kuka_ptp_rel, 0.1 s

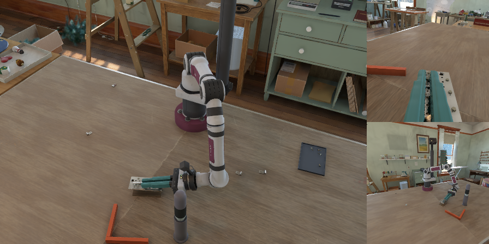R joints -35 70 87 -106 102 -54, 440 28 832, 38 -91 -19, -92 -38 0, 6. Camera 989 457 1718, -66 -34 -67, -45 89 -1

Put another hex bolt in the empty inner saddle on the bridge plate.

PTP_REL {A1 0.32, A2 0.01, A3 0.23, A4 -0.20, A5 -0.25, A6 0.31}
GRIP(0.0)
